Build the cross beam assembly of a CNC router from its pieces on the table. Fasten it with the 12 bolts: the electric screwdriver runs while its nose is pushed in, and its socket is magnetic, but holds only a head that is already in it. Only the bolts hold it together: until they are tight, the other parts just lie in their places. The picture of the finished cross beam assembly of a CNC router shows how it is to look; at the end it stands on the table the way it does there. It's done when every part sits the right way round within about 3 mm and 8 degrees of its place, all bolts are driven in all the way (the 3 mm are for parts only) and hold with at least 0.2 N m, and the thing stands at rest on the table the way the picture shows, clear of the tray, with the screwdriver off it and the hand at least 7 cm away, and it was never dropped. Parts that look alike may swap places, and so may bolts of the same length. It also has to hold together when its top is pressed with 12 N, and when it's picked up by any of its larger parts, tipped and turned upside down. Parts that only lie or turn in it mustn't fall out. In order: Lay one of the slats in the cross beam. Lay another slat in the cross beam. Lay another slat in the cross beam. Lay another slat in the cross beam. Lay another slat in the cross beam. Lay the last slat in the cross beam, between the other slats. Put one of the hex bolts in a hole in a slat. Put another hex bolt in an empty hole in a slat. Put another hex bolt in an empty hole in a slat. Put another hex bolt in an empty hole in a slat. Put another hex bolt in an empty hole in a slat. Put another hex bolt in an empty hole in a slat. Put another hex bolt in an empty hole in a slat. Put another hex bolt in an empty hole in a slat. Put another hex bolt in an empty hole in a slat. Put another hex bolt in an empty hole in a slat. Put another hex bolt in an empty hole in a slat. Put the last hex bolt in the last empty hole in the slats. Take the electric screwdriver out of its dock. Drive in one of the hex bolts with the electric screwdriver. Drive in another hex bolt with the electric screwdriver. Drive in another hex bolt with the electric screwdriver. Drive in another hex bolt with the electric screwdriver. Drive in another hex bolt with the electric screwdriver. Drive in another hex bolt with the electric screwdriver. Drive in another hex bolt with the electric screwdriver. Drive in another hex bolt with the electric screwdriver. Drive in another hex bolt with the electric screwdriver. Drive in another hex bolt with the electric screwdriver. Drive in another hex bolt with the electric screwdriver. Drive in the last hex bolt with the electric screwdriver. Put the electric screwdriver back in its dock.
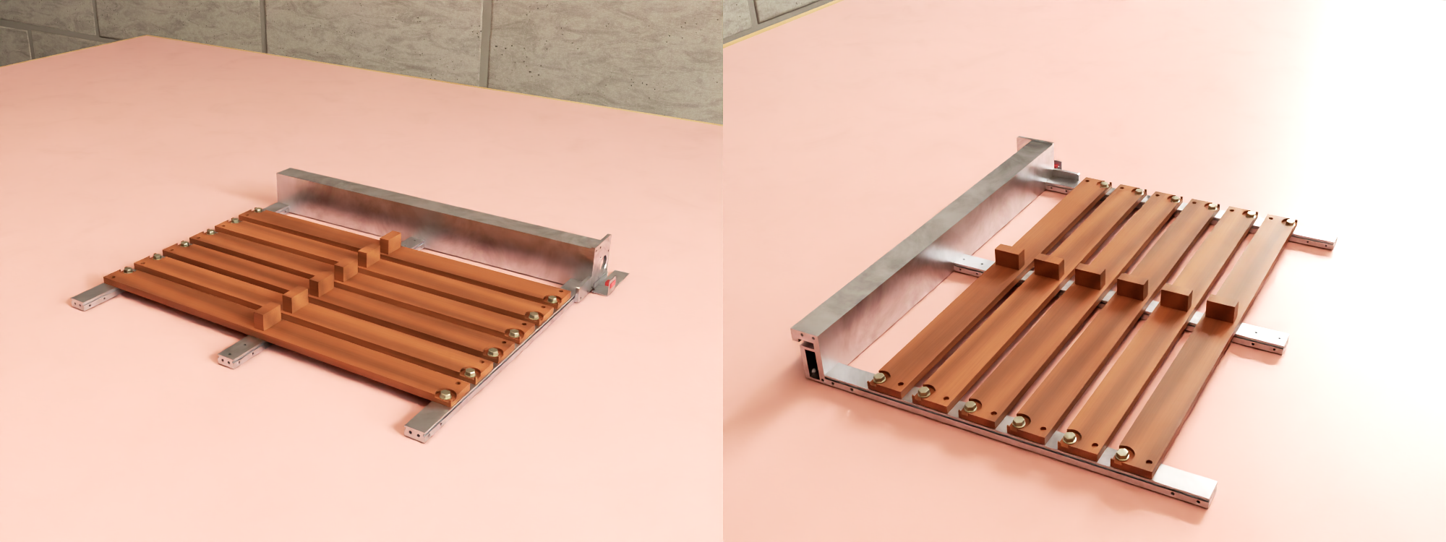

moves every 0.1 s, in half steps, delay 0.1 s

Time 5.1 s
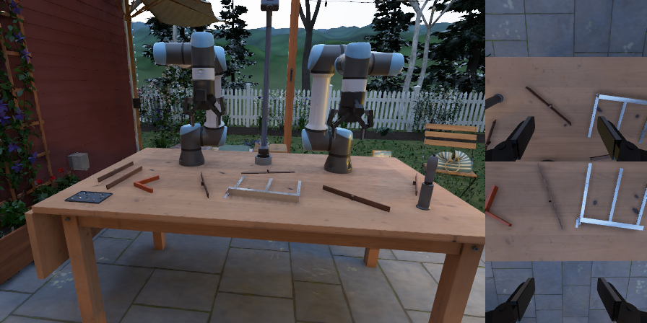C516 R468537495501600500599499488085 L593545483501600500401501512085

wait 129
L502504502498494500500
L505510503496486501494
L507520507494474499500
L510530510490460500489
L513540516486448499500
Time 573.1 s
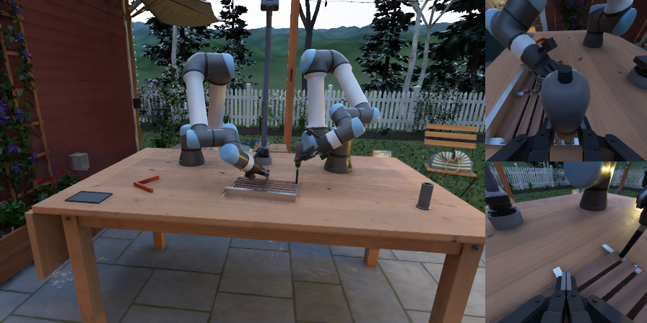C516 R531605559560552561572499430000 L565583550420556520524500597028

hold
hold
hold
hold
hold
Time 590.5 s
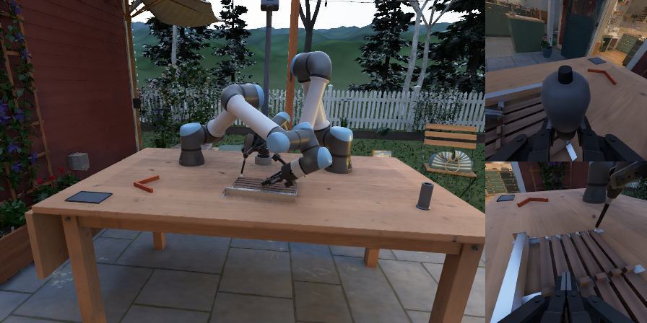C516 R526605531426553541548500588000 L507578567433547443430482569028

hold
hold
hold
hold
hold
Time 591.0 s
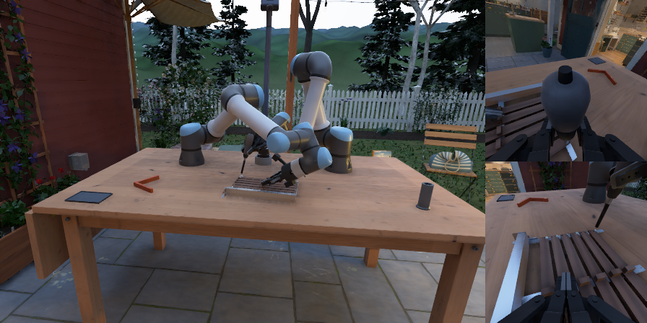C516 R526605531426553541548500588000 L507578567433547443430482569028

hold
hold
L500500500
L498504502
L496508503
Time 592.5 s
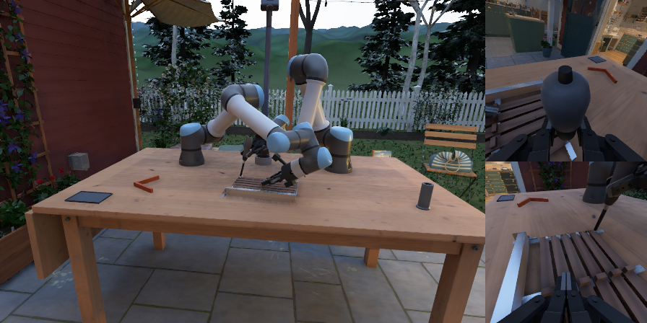C516 R526605531426553541548500588000 L506582568433547443429482569028

L491500504498502490500
L488498502498502488500
L488500502500500488500
L488500502498500488500
L487502505498500488500
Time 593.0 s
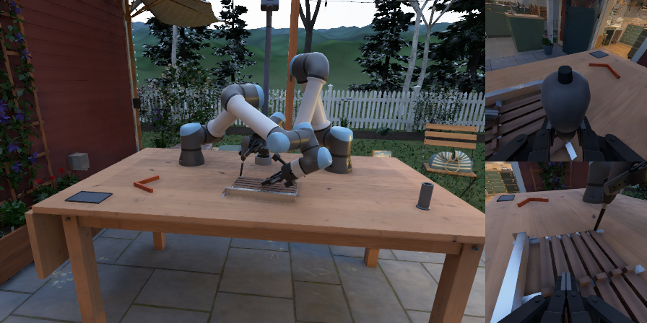C516 R526605531426553541548500588000 L502582569437552442429491569028

L486502503498500488500
L486500503497502486500
L488498502498500488500
L493498503498500490500
L494498503
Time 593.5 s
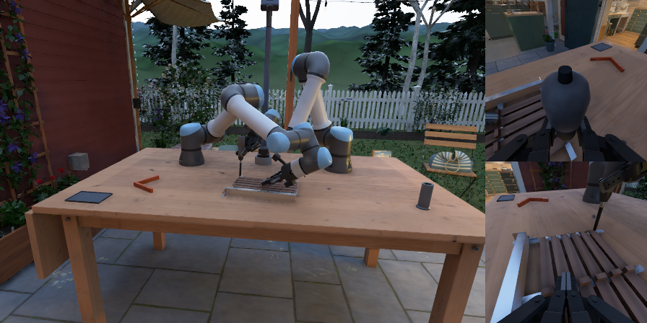C516 R526605531426553541548500588000 L499582570443557441428500570028

hold
hold
hold
hold
hold
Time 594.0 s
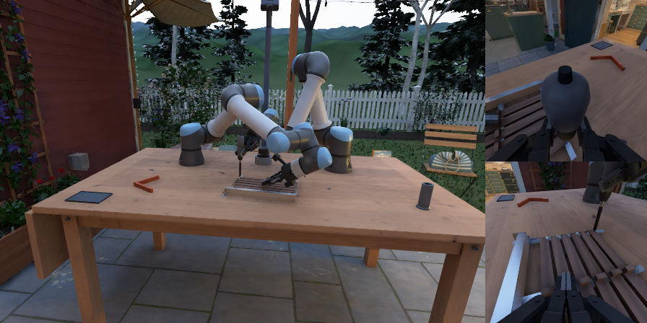C516 R526605531426553541548500588000 L499582570443557441428500570028

hold
hold
L500502500
L500506500
L500508500
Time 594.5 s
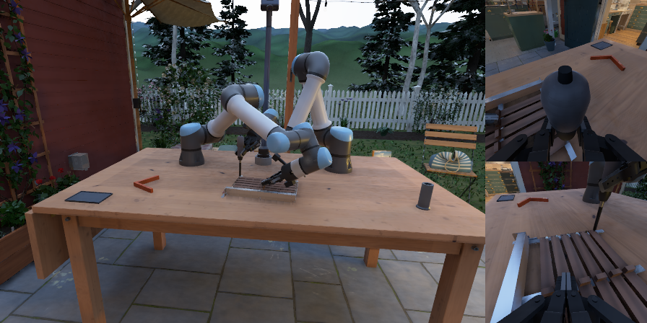C516 R526605531426553541548500588000 L499582570443557441428500570028

hold
L500506500500500498500
L500508500
hold
hold
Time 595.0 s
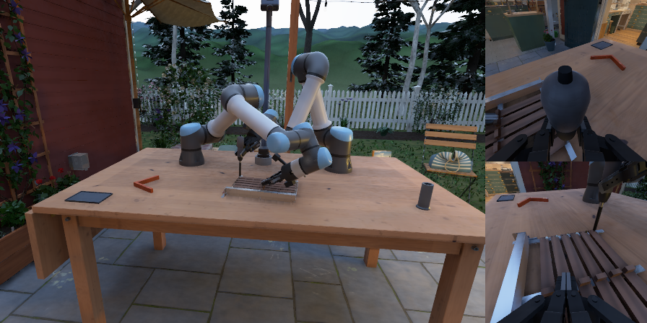C516 R526605531426553541548500588000 L499582570443557441428500570028

L500508500
hold
hold
L500508498
hold
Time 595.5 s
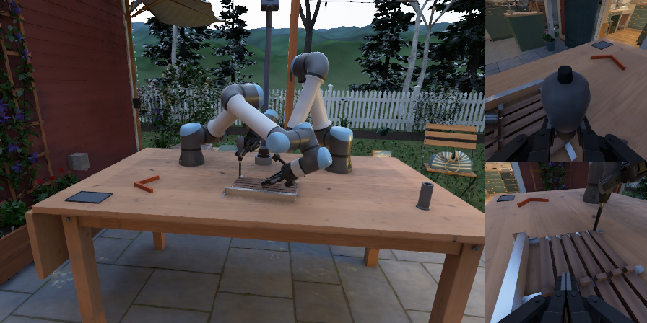C516 R526605531426553541548500588000 L499583570443557441428501570028

hold
L500508500
hold
hold
hold
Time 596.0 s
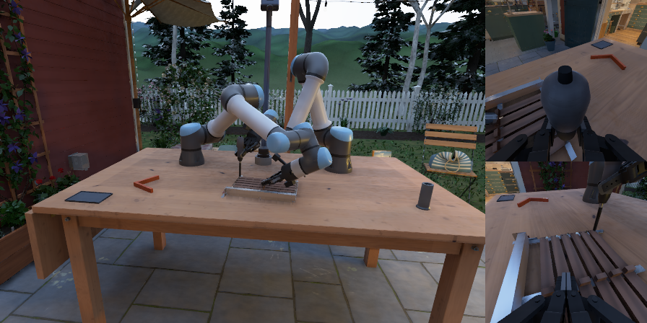C516 R526605531426553541548500588000 L499583570443557441428501570028

hold
L502508500
hold
hold
L500508498
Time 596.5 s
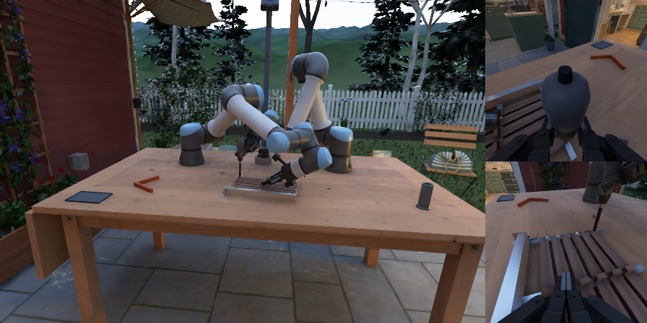C516 R526605531426553541548500588000 L499583570443556441428500570028

hold
hold
L500508500
hold
hold
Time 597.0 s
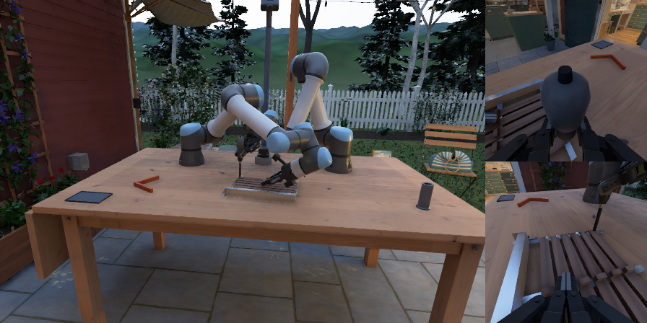C516 R526605531426553541548500588000 L499583570443557441428500570028

hold
L500508500
hold
hold
L502508498
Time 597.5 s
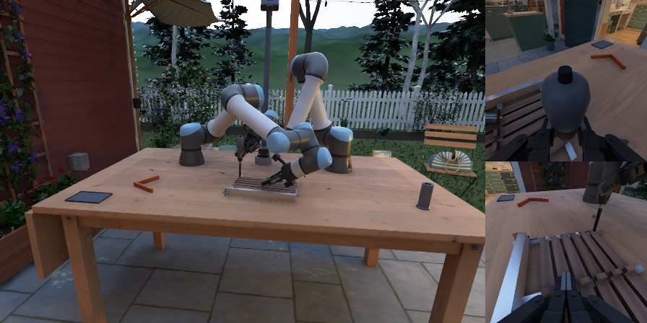C516 R526605531426553541548500588000 L499583570443557441428501570028

hold
hold
L500508500
hold
hold
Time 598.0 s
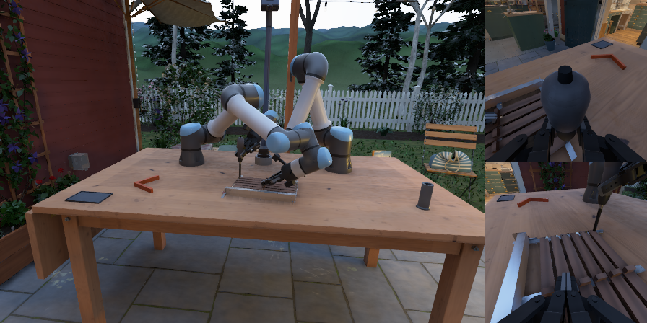C516 R526605531426553541548500588000 L499584570443557441428500570028

hold
hold
L500508500
hold
hold
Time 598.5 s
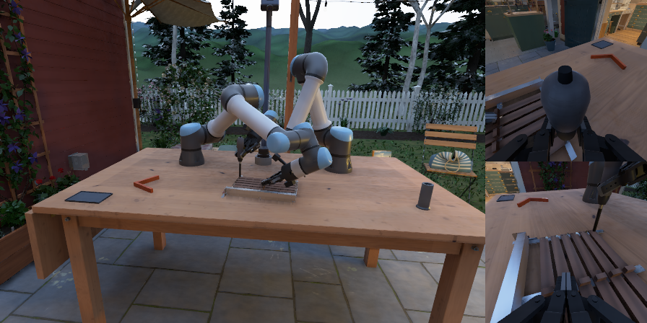C516 R526605531426553541548500588000 L499584570443557441428500570028

hold
L500510498
hold
L500508500
hold
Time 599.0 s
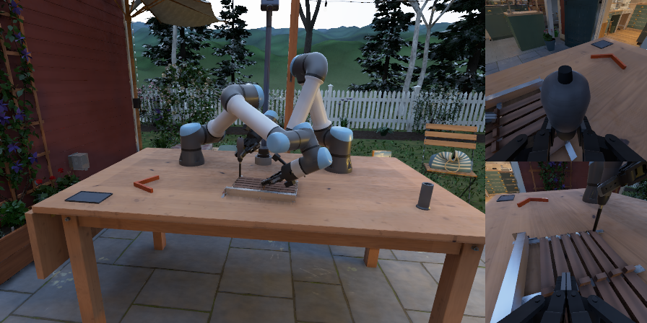C516 R526605531426553541548500588000 L499584570443557441428500570028

hold
hold
hold
hold
hold
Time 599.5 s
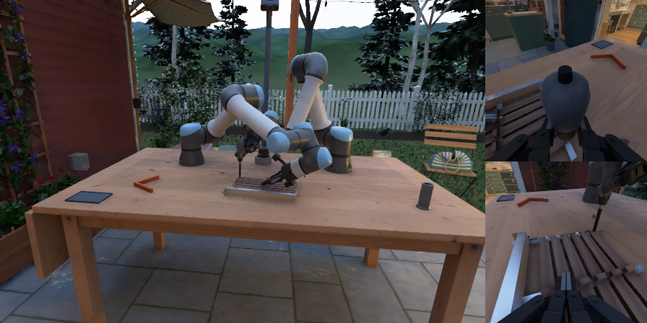C516 R526605531426553541548500588000 L499584570443557441428501570028

hold
hold
hold
hold
hold
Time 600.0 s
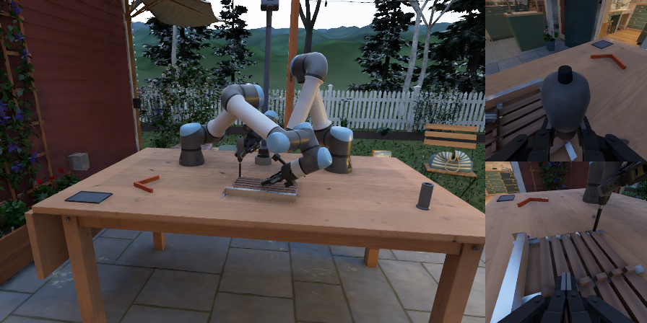C516 R526605531426553541548500588000 L499584570443557441428501570028

hold
hold
hold
hold
hold
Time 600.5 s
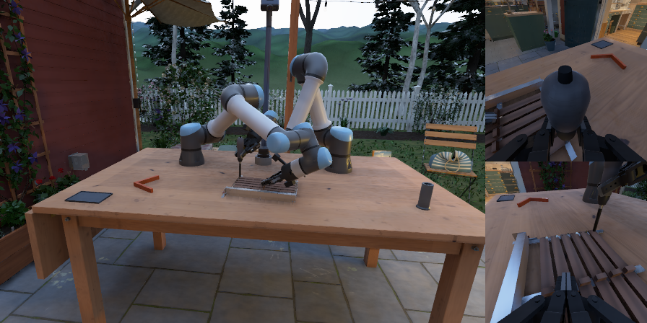C516 R526605531426553541548500588000 L499584570443557441428501570028

hold
hold
hold
hold
hold
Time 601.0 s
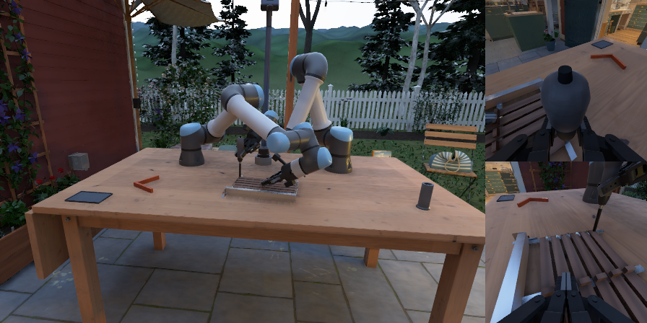C516 R526605531426553541548500588000 L499584570443557441428501570028

hold
hold
hold
hold
hold
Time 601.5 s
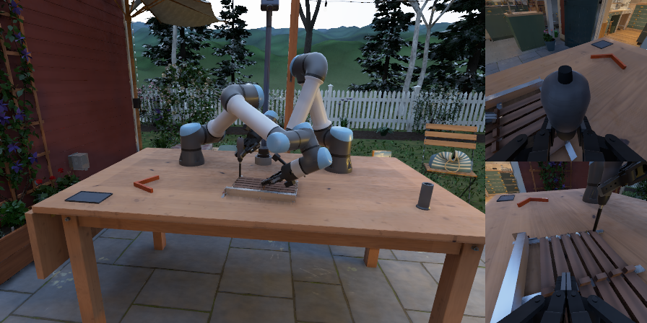C516 R526605531426553541548500588000 L499584570443557441428501570028

hold
hold
hold
hold
hold
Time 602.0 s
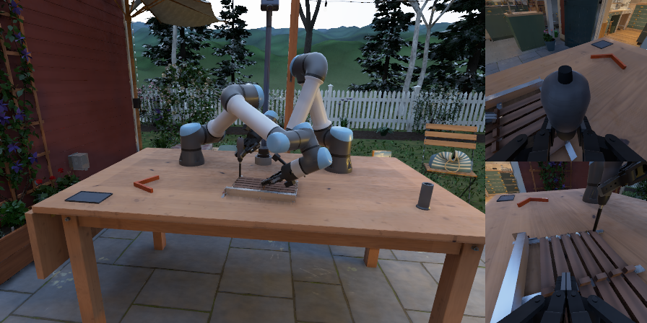C516 R526605531426553541548500588000 L499584570443557441428501570028

hold
R502508502500502498504
R502508502500502498497
R498508498500500500496
hold
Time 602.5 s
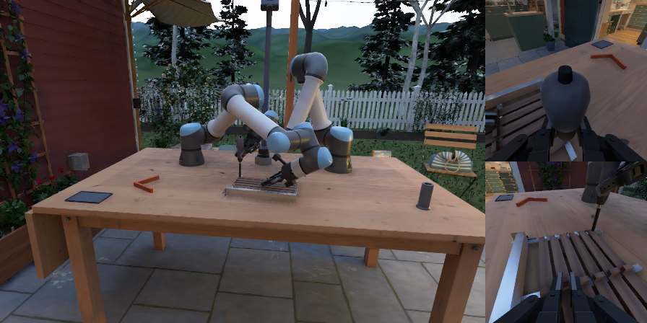C516 R526605531426553542549499587004 L499584570443557441428501570028

R498508500
hold
R498508500500500498497
hold
hold
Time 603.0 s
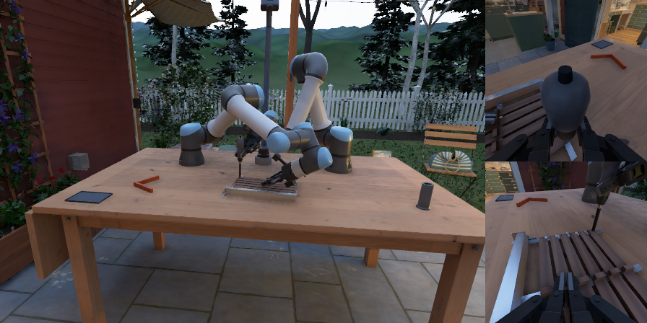C516 R526605531426553542549499587000 L499584570443557441428501570028

hold
hold
hold
L502504498
L502498500
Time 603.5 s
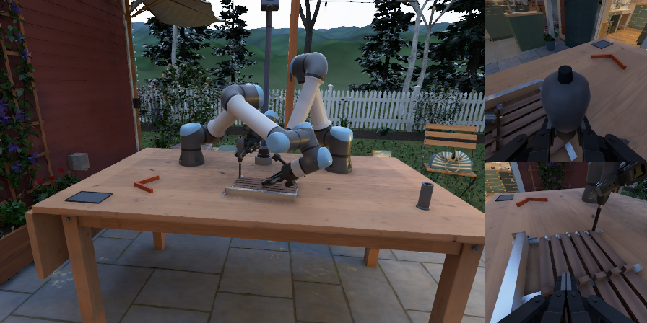C516 R526605531426553542549499587000 L499583570443557441428500570028

L502494500
L500492500
L502488498502500500500
L504484497500500502500
R498508502500500500507 L508486490501500506500
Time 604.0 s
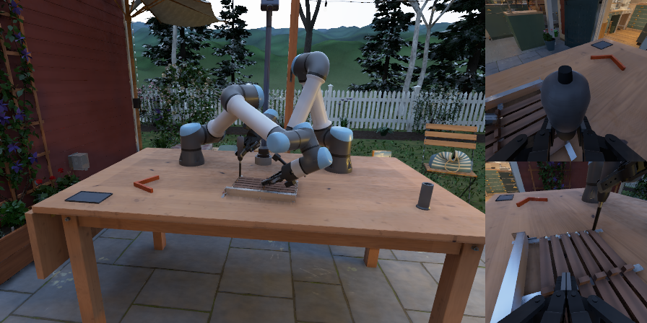C516 R526605531426553542549499587000 L499581570442557441428500570028

R498508502500500500497 L511492484504500511500
L512492477505500515500
L514494475505500517500
L516496475503500516500
L516498475503500516500
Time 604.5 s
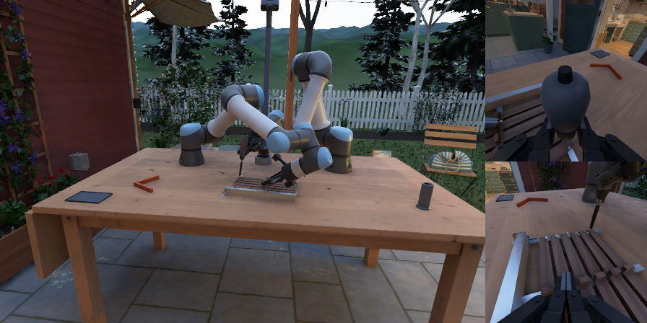C516 R526605531426553542549500587000 L502579564435551443429487569028

L512500479502500512500
L508500486500500508500
L505500493
L504500497500500502500
hold
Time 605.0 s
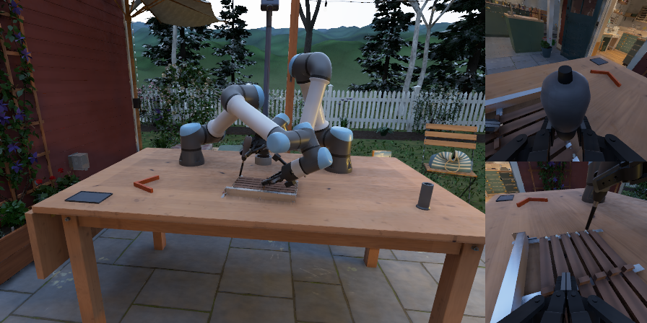C516 R526605531426553542549500587000 L504579561432547444430482569028

hold
hold
hold
hold
hold
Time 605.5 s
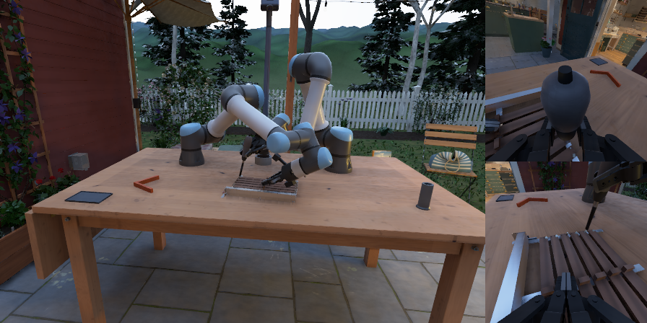C516 R526605531426553542549500587000 L505579561432547444430482569028

hold
hold
hold
hold
hold
